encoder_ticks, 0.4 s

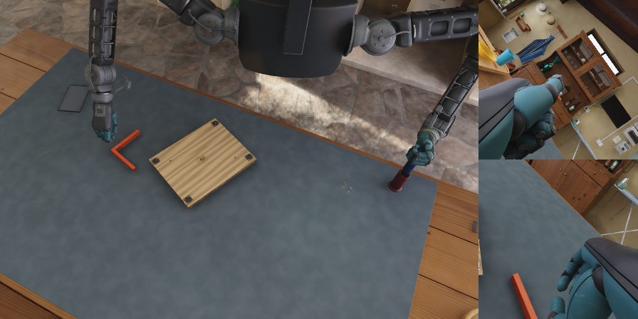R joints 26 129 -82 120 26 9 69, 260 -589 128, 0 1 -100, 100 0 0, 3, tips 17 34 106, 18 60 108, 6 43 74, -10 40 66. L joints 30 107 -95 121 58 69 91, 313 368 229, 34 -94 10, -93 -35 -9, 0, tips 55 -100 78, 22 -33 64, 5 -30 61, -11 -28 61. Torso joints 332. Base. Camera 987 -71 1172, -54 -5 -84, -10 100 0
2347,3513,1116,3409,2349,2155,2835,3,17,34,106,18,60,108,6,43,74,-10,40,66,2391,3270,962,3424,2711,2834,3083,0,55,-100,78,22,-33,64,5,-30,61,-11,-28,61,332,0,0,2048

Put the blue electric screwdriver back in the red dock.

2347,3512,1116,3410,2349,2154,2835,2,17,34,106,18,60,108,6,43,74,-10,40,66,2388,3255,957,3410,2711,2838,3075,0,55,-100,78,22,-35,62,5,-34,57,-11,-31,58,332,0,0,2048
